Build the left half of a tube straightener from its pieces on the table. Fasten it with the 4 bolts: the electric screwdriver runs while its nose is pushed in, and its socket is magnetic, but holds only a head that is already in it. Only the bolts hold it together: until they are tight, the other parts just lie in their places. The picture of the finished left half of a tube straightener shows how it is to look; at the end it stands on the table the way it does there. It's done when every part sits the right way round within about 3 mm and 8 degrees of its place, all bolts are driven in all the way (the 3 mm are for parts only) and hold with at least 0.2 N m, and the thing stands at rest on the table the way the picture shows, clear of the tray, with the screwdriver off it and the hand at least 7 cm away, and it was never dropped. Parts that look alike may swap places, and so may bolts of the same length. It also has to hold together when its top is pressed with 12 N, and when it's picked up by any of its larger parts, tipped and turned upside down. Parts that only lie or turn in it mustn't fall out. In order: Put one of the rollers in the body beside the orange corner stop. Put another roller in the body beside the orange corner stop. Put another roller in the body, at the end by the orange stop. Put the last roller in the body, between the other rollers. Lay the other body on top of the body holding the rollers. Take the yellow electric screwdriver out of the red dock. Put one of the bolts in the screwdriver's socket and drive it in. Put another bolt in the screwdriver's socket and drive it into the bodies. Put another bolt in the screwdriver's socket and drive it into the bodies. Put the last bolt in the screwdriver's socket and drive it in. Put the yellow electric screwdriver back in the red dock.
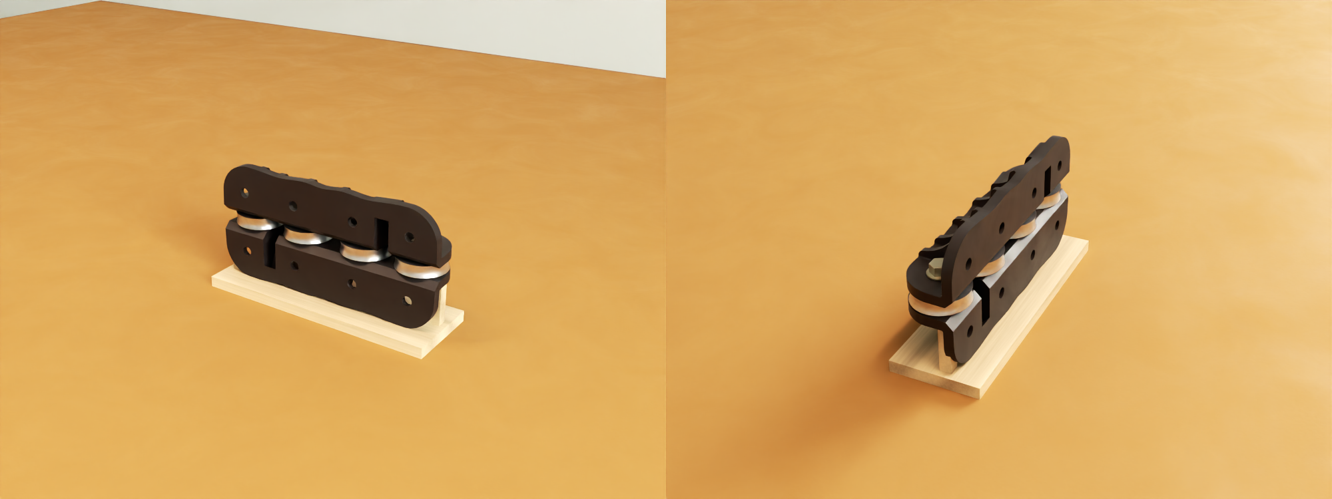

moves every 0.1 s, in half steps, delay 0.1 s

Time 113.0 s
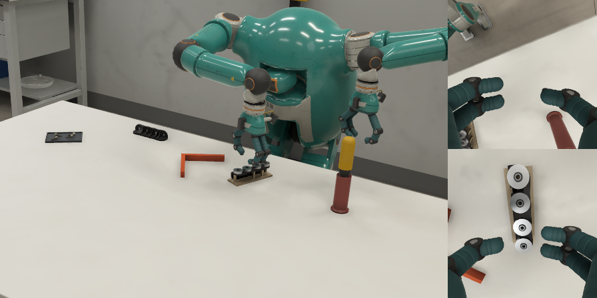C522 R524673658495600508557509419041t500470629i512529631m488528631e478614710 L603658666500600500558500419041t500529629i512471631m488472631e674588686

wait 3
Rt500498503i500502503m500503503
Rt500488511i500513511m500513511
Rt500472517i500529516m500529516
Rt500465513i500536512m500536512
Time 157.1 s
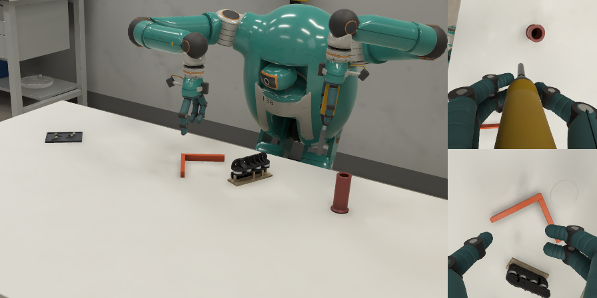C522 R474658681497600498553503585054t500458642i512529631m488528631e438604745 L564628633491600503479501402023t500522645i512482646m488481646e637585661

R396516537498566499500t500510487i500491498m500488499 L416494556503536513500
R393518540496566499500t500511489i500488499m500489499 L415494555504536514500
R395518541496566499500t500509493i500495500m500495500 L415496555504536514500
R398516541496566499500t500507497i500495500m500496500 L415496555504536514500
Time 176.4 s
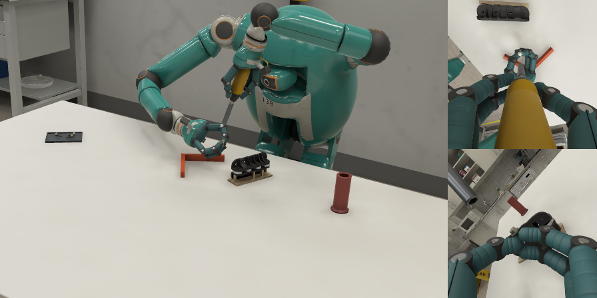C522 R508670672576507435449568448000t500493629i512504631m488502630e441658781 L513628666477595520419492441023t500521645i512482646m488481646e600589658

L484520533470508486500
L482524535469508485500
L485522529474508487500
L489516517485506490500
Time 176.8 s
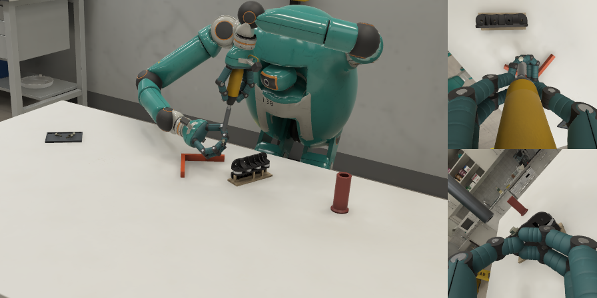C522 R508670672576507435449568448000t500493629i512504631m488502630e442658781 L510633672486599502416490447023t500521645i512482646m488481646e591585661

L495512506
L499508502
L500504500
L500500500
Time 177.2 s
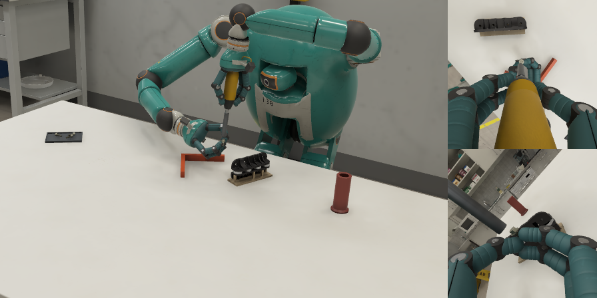C522 R508670672576507435449568448000t500493629i512504631m488502630e442658781 L509635673489599498415490449023t500521645i512482646m488481646e589585661

hold
hold
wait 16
L501498498
L505500494500498503500
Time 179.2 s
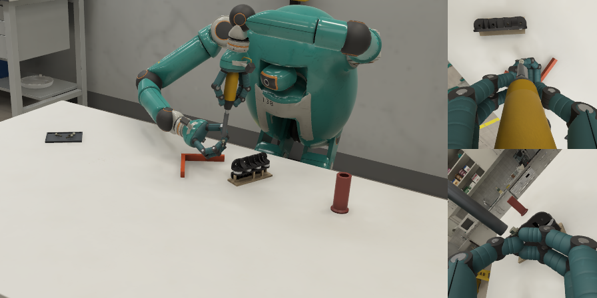C522 R508670672576507435449568448000t500493629i512504631m488502630e441658781 L509636673489599498415490449023t500521645i512482646m488481646e589585661

L506500492
L508500493501498506500
L505502497
L503502497
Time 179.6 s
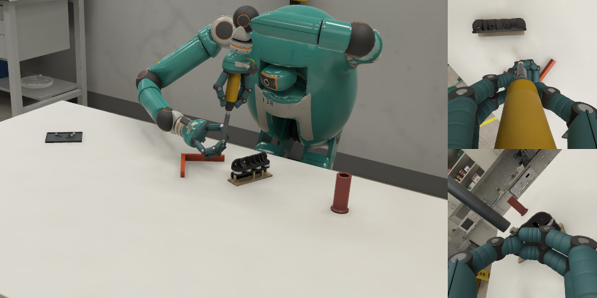C522 R508670672576507435449568448000t500493629i512504631m488502630e441658781 L510636672486599499416487448023t500521645i512482646m488481646e592586660

L500500497
hold
hold
hold
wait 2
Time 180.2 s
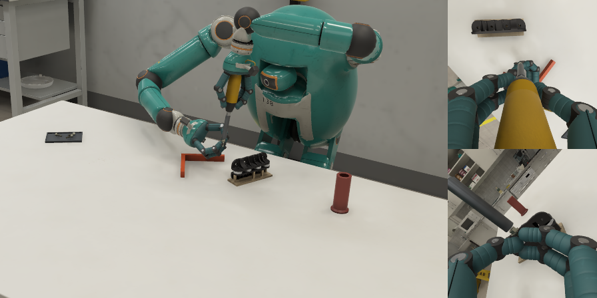C522 R508670672576507435449568448000t500493629i512504631m488502630e441658781 L510636671486599499416487448023t500521645i512482646m488481646e592586660

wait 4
L502500501
L500500503
hold
hold
L500500500
hold
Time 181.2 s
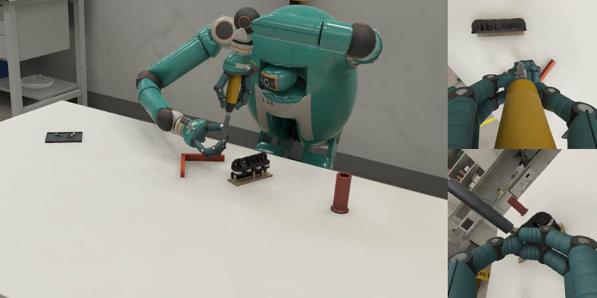C522 R508670672576507435449568448000t500493629i512504631m488502630e441658781 L510637672486599499416487448023t500521645i512482646m488481646e592586660

L500500500
L498500499
L498502499
hold
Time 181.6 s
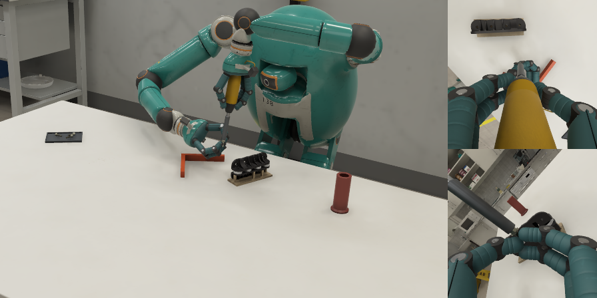C522 R508670672576507435449568448000t500493629i512504631m488502630e442658781 L510638671486599499416487448023t500521645i512482646m488481646e592587660

hold
hold
R500500500
hold
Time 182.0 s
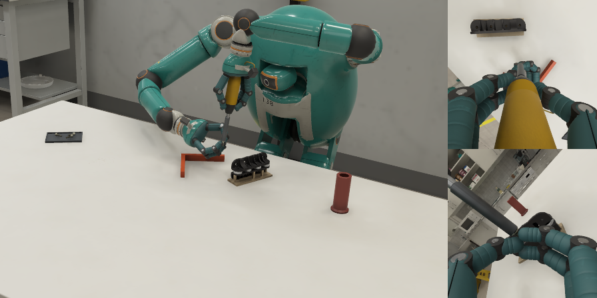C522 R508670672576507435449568448000t500493629i512504631m488502630e441658781 L510638671486599499416487448023t500521645i512482646m488481646e592587660

hold
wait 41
R500502500
Rt500501499i500499500m500499500
Rt500499500i500501500m500501500
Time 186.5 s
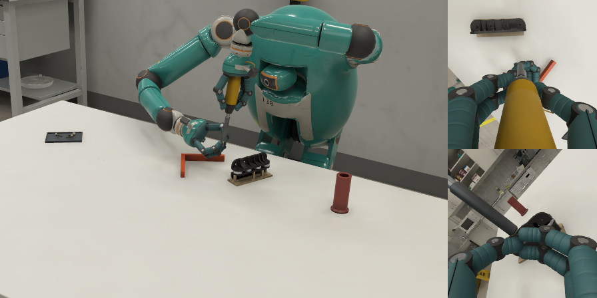C522 R508670672576507435449568448000t500492629i512504631m488502630e441658781 L510638671486599498416487448023t500521645i512482646m488481646e592587660

Rt500498500i500502500m500502500
Rt500497500i500504500m500504500
Rt500496500i500505500m500505500
Rt500490500i500513500m500512500
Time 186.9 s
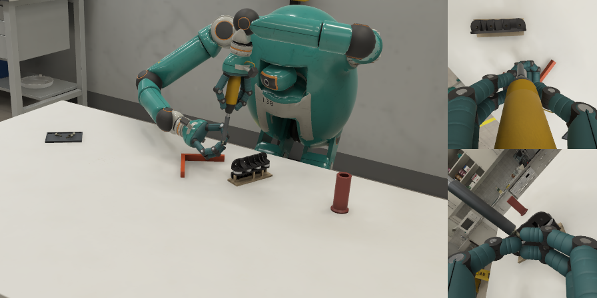C522 R508670672576507435449568448000t500489629i512507631m488506630e442658781 L510638671486599499416487448023t500521645i512482646m488481646e592587660

Ri500513500m500513501
Rt500493500i500509500
hold
hold
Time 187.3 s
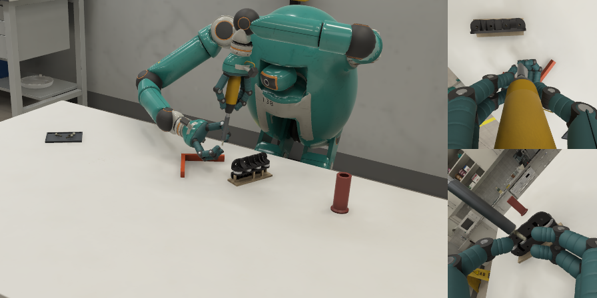C522 R508670672576507435449568448022t500480629i512519631m488518631e442658781 L510638671486599499416487448023t500521645i512482646m488481646e592587660

hold
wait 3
L502494501
L504488501
L509482502
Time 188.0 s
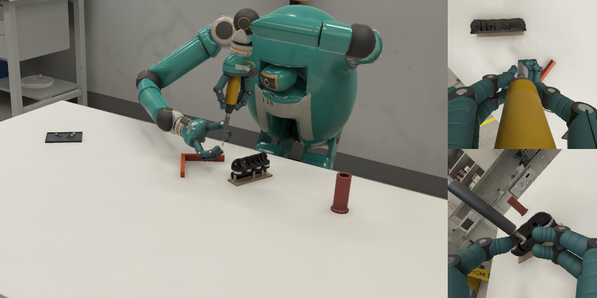C522 R508670672576507435449568448022t500480629i512519631m488519631e442658781 L510637672486599499416487448023t500521645i512482646m488481646e592586660

L516478500498498499500
L535480498500496497500
L558488495501494493500
L579498492500494490500
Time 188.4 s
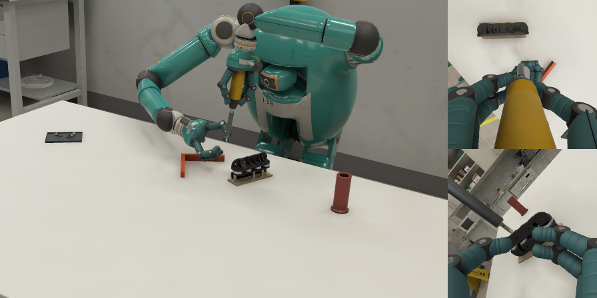C522 R508670672576507435449568448022t500480629i512519631m488519631e442658781 L516633671487599498417488446023t500521645i512482646m488481646e598584659

L588504489500492487500
L583508493502492488500
L567512497500494490500
L544526497499496494500
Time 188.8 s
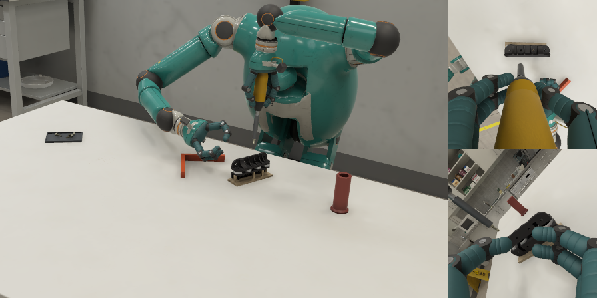C522 R508670672576507435449568448022t500480629i512519631m488519631e442658781 L534635670495600498419495442023t500521645i512482646m488481646e611584658

L521540496500498497500
L508538496500498497500
L503524497
L498512499
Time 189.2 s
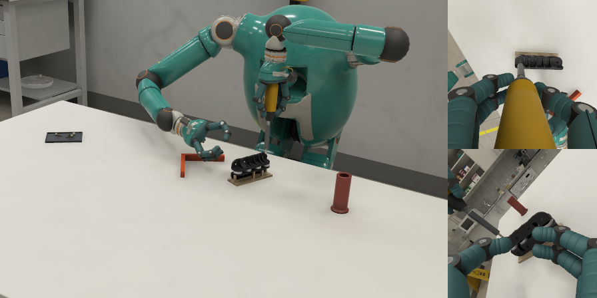C522 R508670672576507435449568448022t500480629i512519631m488519631e442658781 L538643669498600497420497440023t500521645i512482646m488481646e613588657

L499508502
L500504500
L501502498
hold
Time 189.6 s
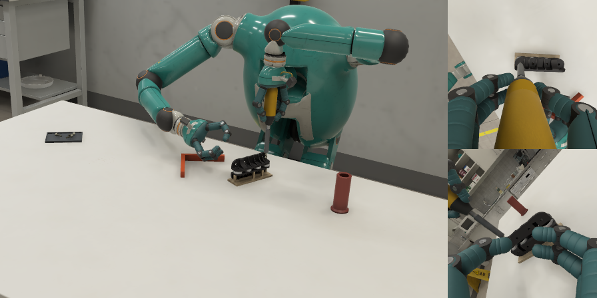C522 R508670672576507435449568448022t500480629i512519631m488519631e442658781 L538644669498600497420497440023t500521645i512482646m488481646e613589657

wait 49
Lt500482493i500512496
hold
hold
hold
hold
hold
hold
hold
hold
hold
hold
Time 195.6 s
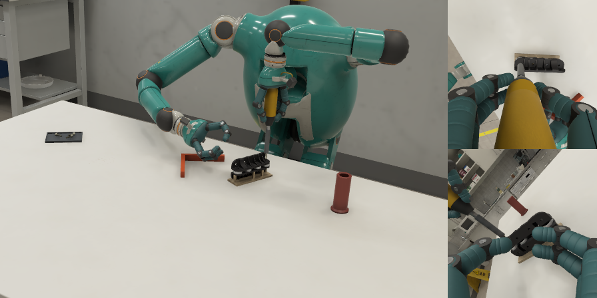C522 R508670672576507435449568448022t500480629i512519631m488519631e442658781 L538644668498600497420497440023t500521645i512482646m488481646e613589657

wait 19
L499500502
L499504502
L500504503m500513496
L500502503
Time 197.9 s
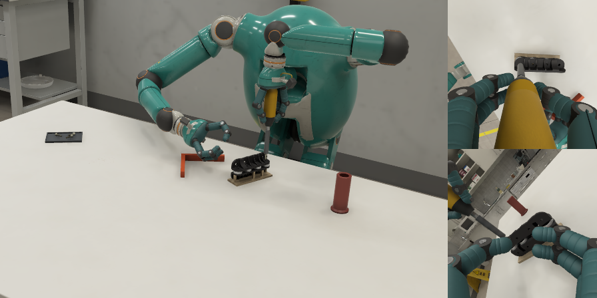C522 R508670672576507435449568448022t500480629i512519631m488519631e442658781 L538645669498600497420497440023t500521645i512482646m488481646e613589656

L500502500
L500502500m500513495
hold
hold
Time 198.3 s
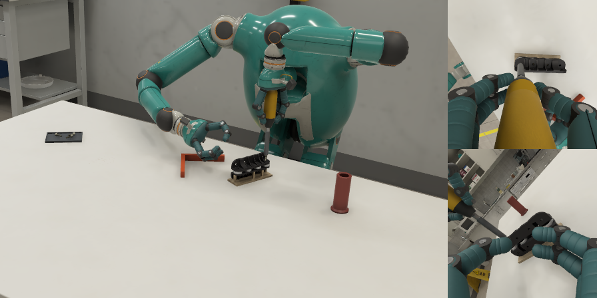C522 R508670672576507435449568448022t500480629i512519631m488519631e442658781 L538646669498600497420497440022t500521645i512482646m488481646e613589656

hold
L500498500
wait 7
L497500500
hold
L499502502
hold
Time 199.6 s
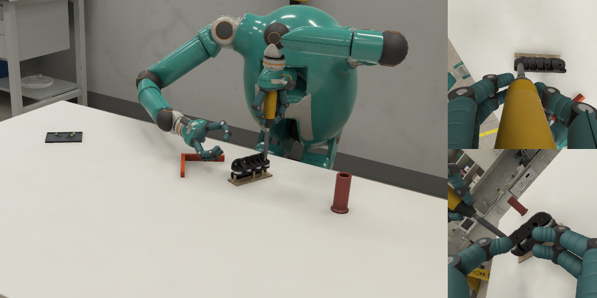C522 R508670672576507435449568448022t500480629i512519631m488519631e442658781 L538646669498600497420497440022t500521645i512482646m488481646e612590656

L502502501
L502502501
L501504498
L501504498
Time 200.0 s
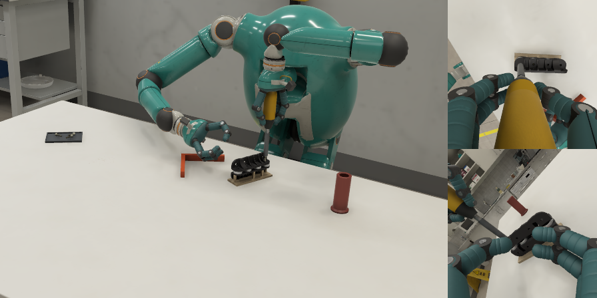C522 R508670672576507435449568448022t500480629i512519631m488519631e442658781 L538647669498600497420497440022t500521645i512482646m488481646e613590656

L503506500
L503506500e502496501
L501504498
L498502499
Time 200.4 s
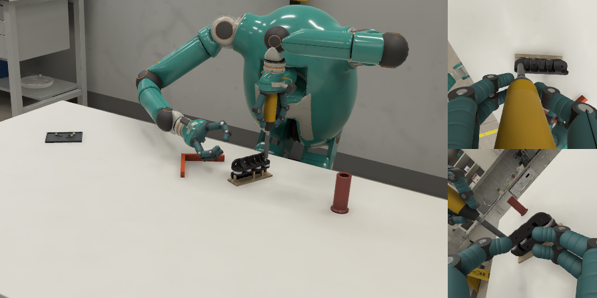C522 R508670672576507435449568448022t500480629i512519631m488519631e442658781 L538649669498600497420497440022t500521645i512482646m488481646e613590656

L500504500
L500498500
hold
hold
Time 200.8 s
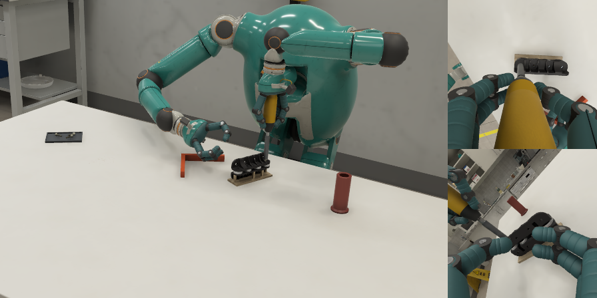C522 R508670672576507435449568448022t500480629i512519631m488519631e442658781 L538649669498600497420497440022t500521645i512482646m488481646e613590656

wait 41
L500500500t500484494i500510497m500511496
L500504500t500487495i500508497m500509497
L500510500t500489496i500507498m500508497
L500514500t500490497i500506498m500507498
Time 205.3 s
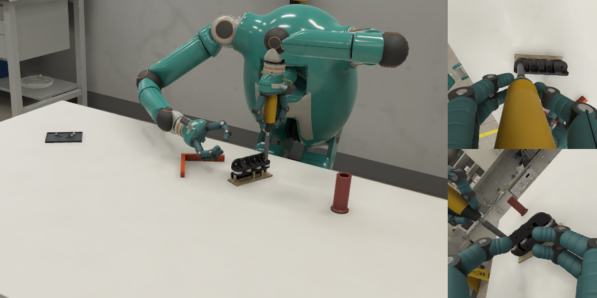C522 R508670672576507435449568448022t500480629i512519631m488519631e442658781 L538650669498600497420496440023t500521645i512481646m488481646e613590656

Lt500491497i500505498
L500510500t500492497m500506498
L500510500t500493498i500504499
L500512500
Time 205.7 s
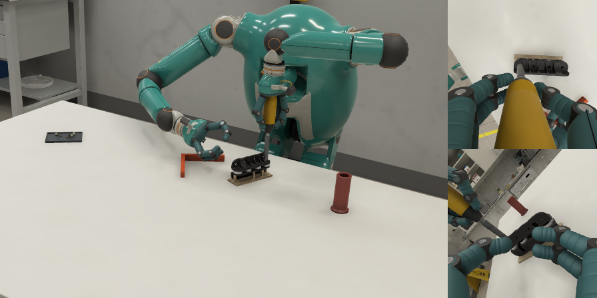C522 R508670672576507435449568448022t500480629i512519631m488519631e442658781 L538650669498600497420496440023t500521645i512481646m488481646e613591656

L500512500
L501512498t500494498m500505499
L501512498i500504499
hold
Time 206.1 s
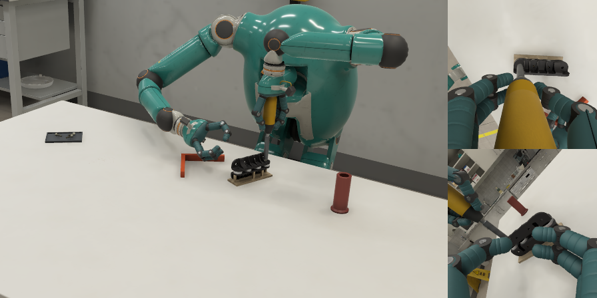C522 R508670672576507435449568448022t500480629i512519631m488519631e442658781 L538651669498600497420496440024t500521645i512481646m488480646e613591656

L500512500
hold
hold
hold
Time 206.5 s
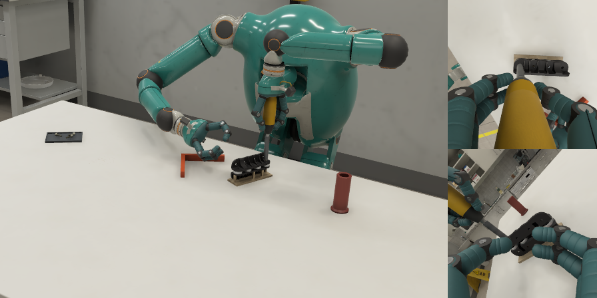C522 R508670672576507435449568448022t500480629i512519631m488519631e442658781 L538651669498600497420496440024t500521645i512481646m488480646e613591656

hold
Le499550492
hold
L501512498501500498500
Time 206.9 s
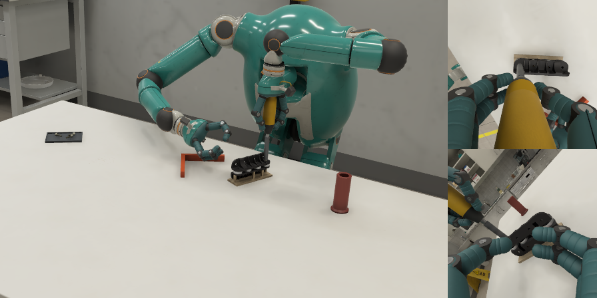C522 R508670672576507435449568448022t500480629i512519631m488519631e442658781 L538651669498600497420496440024t500521645i512481646m488480646e612597655

L501514498t500489496i500508498m500509497
L502520501t500483493i500512496m500514495
L502522501i500513496
L503526500t500482493i500513496m500515495
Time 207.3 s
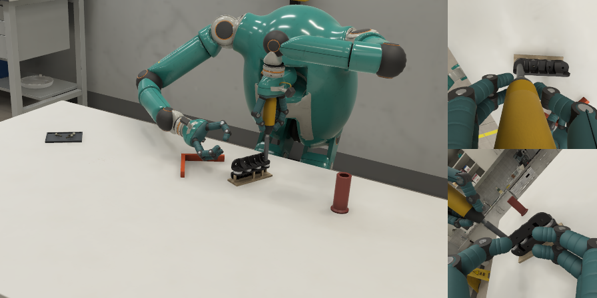C522 R508670672576507435449568447022t500480629i512519631m488519631e442658781 L538652669498600497420497440022t500521645i512481646m488481646e612597655

L501528498t500481493m500514496
L501528498
L503530500
hold
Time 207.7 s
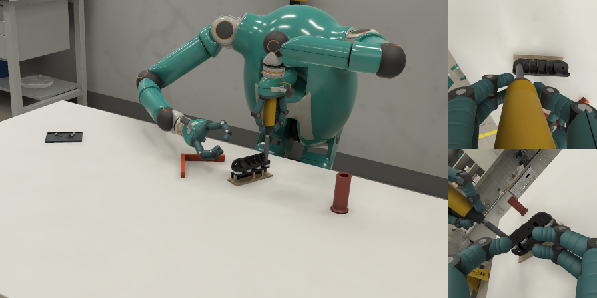C522 R508670672576507435449568448022t500480629i512519631m488519631e442658781 L538652668498600497420496440022t500520645i512481646m488481646e612598655

L503530500
hold
L503530500
hold
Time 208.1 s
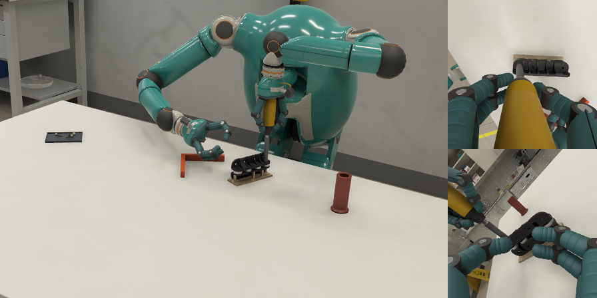C522 R508670672576507435449568448022t500480629i512519631m488519631e442658781 L538652668498600497420496440022t500520645i512481646m488481646e612598655

L503530500
hold
L503530500
hold
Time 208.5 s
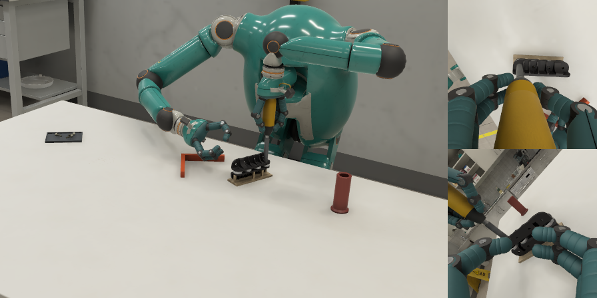C522 R508670672576507435449568448022t500480629i512519631m488519631e442658781 L538652668498600497420496440022t500520645i512481646m488481646e612598655

L503530500
hold
hold
hold
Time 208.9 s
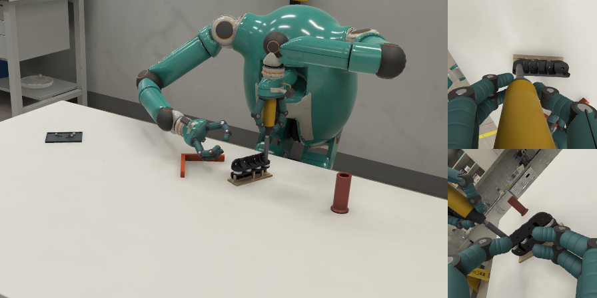C522 R508670672576507435449568447022t500480629i512519631m488519631e442658781 L538652669498600497420496440022t500520645i512481646m488481646e612598655

hold
Le501560496
hold
hold
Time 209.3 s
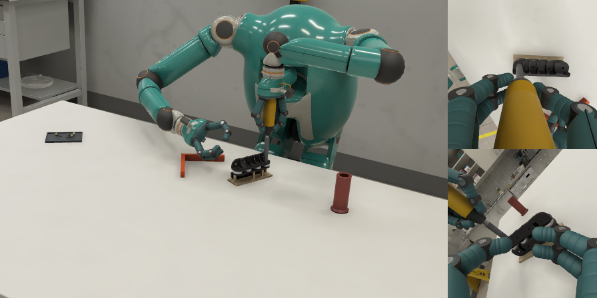C522 R508670672576507435449568447022t500480629i512519631m488519631e442658781 L538652668497600497420496440022t500520645i512481646m488481646e612604655

L503530500
hold
hold
hold
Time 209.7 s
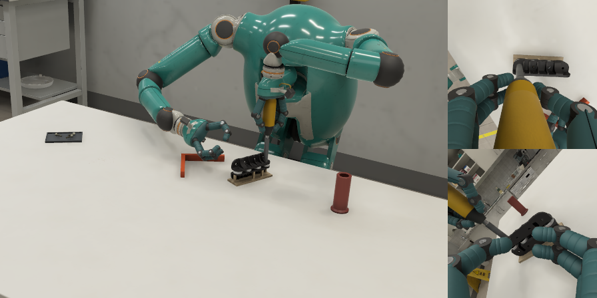C522 R508670672576507435449568447022t500480629i512519631m488519631e442658781 L538652668497600497420496440022t500520645i512481646m488481646e612604655

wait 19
R499500494499500507500 L503528500
R500496490499500517500t500498500i500502500m500502500 L503524500
R505488481499498533500t500490501i500510500m500511500 L503522500
R509482473498498547500t500485504i500518507m500519507 L504518498
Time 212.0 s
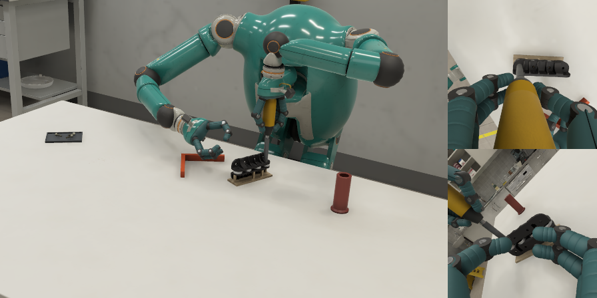C522 R509669671575517436441560447027t500477629i512522631m488521631e438650777 L538652669498600497420496440022t500520645i512482646m488481646e611604655

R505482471497498549500t500482512i500524516m500525516e459378436
R503486477499500543500t500473515i500527514m500527514e476394444
R504490480500500538500t500471511i500523508m500522508
R504488480500498536500t500471505i500524502m500523502
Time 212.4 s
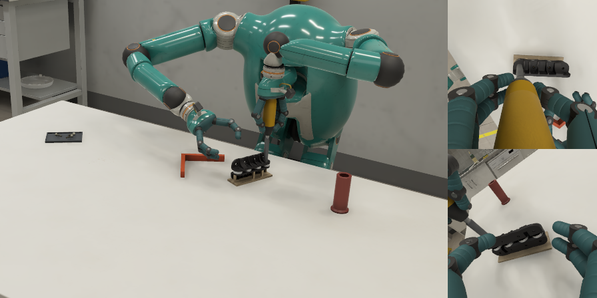C522 R510666666566539435425537445088t500447645i512552646m488553647e431626764 L538652668498600497420496440022t500520645i512482646m488481646e612604655

R506488479498498537500t500479501i500518501m500518501e504430454
R509490479499498540500t500486499i500513500m500513500
R509490473497500542500i500507499m500508499
R508496468498500537500
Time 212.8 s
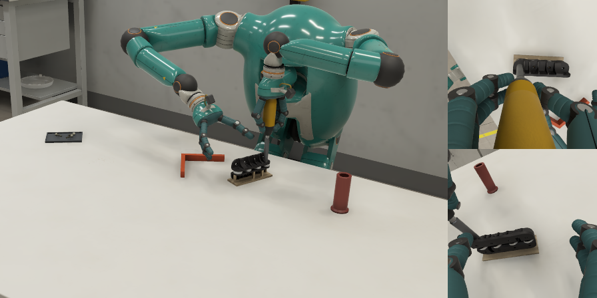C522 R511664661553554435418513444126t500425645i512572647m488572647e433617755 L538652668498600497420496440022t500520645i512482646m488481646e612604655

R508504468499500530500
R506510474499500520500
R504510483i500501500
R502508488
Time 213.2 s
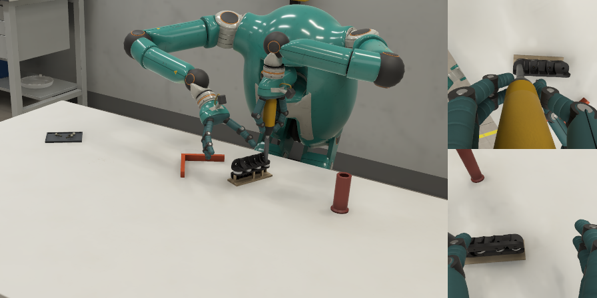C522 R512665655544562435417500444126t500424645i512574646m488574647e436618748 L538652668498600497420496440022t500520645i512482646m488481646e612604655

hold
hold
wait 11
L501516498
L501510498
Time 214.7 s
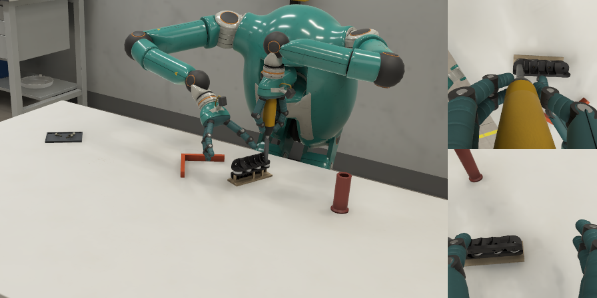C522 R512665655544561435417500444126t500424645i512574646m488574647e437618748 L538652668498600497420496440022t500520645i512482646m488481646e612604655

R500502500 L501504498i500513495
R500506500 L501498498
R497512500 L501498498
R496518499 L501500498
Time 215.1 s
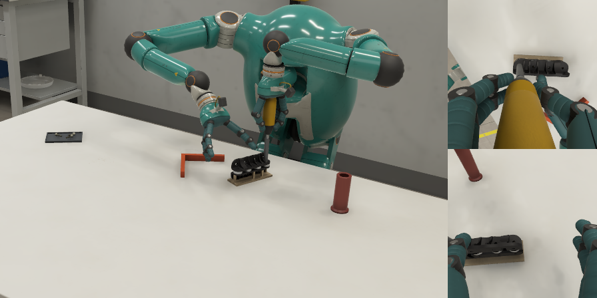C522 R512667655544561435417500444126t500424645i512574646m488574647e437619748 L538651668498600498420497440022t500520645i512482646m488481646e611603655

R497522500 L500500500500500500500
R499520502
R500516500
R500514500
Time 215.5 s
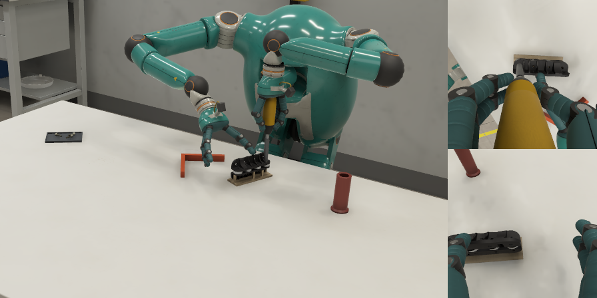C522 R511670655544561435417500444126t500424645i512574646m488574647e437621749 L538651668498600498420497440022t500520645i512482646m488481646e612603655

R499514502
R499514502
R499514502t500501501
hold
